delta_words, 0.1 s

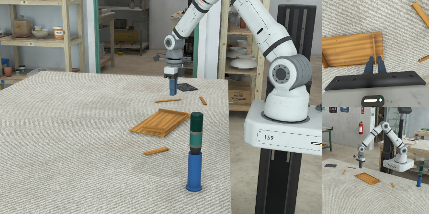R 61 469 1732, 0 100 0, 42 0 91, 12. Base. Camera 1335, 0 30 95, 100 -1 0

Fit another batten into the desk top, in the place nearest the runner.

R right 1 away 2 tipaway 0 B482500500
